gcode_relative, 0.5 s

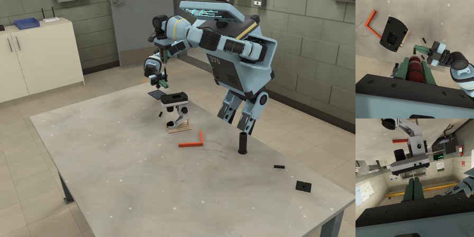R 476 -67 220, 4 98 -18, -100 4 0, 2. L 480 -56 393, 0 0 -100, 0 -100 0, 31. Base. Camera 1374 1518 983, -46 -75 -48, -83 55 -6

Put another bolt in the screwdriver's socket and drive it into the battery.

T1 G91 G1 X0.0 Y0.0 Z0.0 A0.0 B0.0 C0.0 S0.0
T2 G91 G1 X-1.7 Y-0.2 Z-11.3 A0.0 B0.0 C0.0 S21.2
